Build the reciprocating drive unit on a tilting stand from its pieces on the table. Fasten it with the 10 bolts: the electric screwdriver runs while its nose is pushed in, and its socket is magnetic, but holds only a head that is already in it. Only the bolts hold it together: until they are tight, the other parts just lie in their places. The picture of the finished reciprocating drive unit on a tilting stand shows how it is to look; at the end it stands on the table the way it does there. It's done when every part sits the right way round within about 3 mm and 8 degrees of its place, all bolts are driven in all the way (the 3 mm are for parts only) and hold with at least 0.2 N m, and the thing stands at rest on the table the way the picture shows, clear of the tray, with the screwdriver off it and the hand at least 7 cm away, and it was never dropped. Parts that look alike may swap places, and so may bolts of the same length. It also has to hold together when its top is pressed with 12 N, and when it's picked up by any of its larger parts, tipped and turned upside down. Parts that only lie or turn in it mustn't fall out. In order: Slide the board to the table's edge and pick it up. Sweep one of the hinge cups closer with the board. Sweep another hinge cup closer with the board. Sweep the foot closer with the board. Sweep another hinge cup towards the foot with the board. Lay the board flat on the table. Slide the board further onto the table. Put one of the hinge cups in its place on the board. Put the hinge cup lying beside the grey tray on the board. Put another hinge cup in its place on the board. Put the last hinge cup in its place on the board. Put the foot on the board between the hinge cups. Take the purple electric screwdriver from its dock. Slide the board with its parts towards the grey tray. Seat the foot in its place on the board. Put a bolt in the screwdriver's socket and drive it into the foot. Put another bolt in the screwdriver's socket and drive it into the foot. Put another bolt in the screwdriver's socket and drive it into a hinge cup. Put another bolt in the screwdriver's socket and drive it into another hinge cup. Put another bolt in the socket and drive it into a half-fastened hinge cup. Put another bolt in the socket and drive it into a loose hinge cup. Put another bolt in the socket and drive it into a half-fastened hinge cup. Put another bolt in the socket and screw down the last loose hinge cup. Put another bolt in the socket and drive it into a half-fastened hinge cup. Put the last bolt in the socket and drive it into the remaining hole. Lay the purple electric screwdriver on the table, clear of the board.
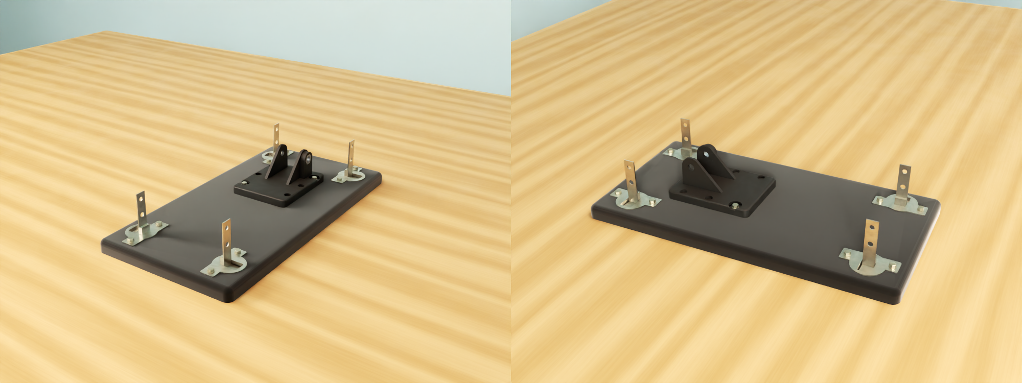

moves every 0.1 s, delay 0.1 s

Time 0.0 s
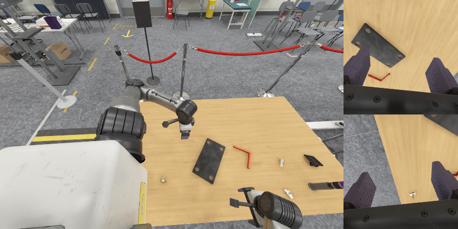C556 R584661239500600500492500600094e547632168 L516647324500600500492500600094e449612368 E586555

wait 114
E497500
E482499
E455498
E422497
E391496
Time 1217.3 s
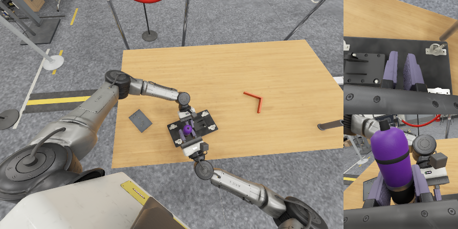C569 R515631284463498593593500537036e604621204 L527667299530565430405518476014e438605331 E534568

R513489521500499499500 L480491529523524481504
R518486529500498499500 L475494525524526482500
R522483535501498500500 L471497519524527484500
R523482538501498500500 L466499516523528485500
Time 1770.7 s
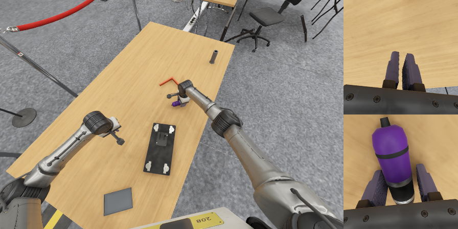C566 R518693358494600498465500594050e559624291 L421656295491598515419501442010e373620227 E490565

R500492500
R500488500500500500520
R500484500
R500479500
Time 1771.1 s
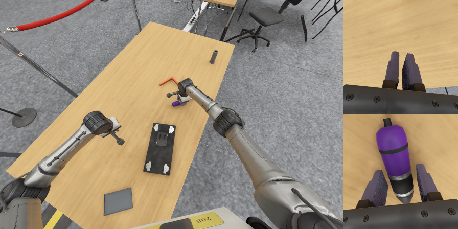C566 R517687358494600498465500594051e562624292 L421656295491598515419501442010e373620227 E490565

R499472500
R500466500
R500462500
R500462500
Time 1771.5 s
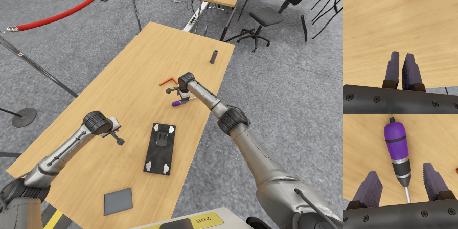C566 R517673358494600498465499594070e568621293 L421656295491598515419501442010e373620227 E490565

R499465499
R499473499e507490505
R500482500
R500490500
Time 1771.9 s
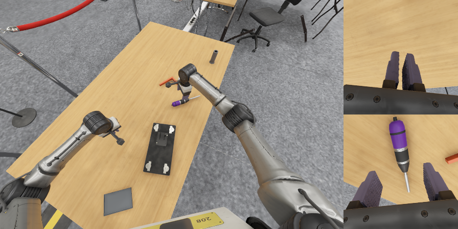C566 R517661358494600498465499594070e571617295 L421656295491598515419501442010e373620227 E490565

hold
hold
hold
hold
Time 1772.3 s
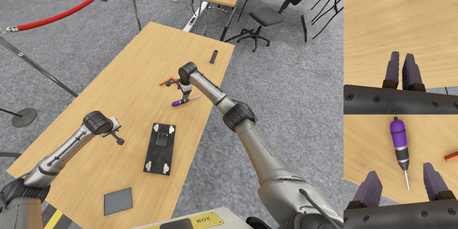C566 R517660358494600498465500594070e571617295 L421656295491598515419501442010e373620227 E490565

hold
hold
hold
hold
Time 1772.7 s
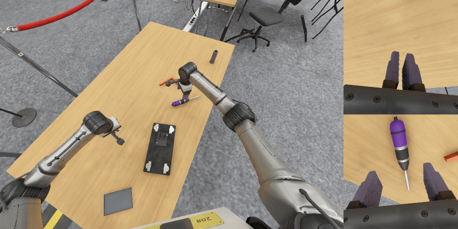C566 R517660358494600498465500594070e571617295 L421656295491598515419501442010e373620227 E490565

hold
hold
hold
hold
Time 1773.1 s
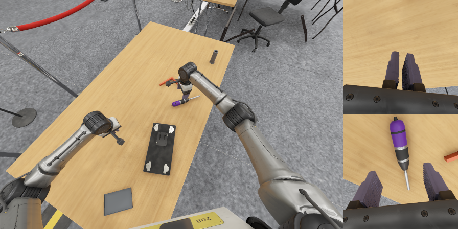C566 R517660358494600498465500594070e571617295 L421656295491598515419501442010e373620227 E490565

done
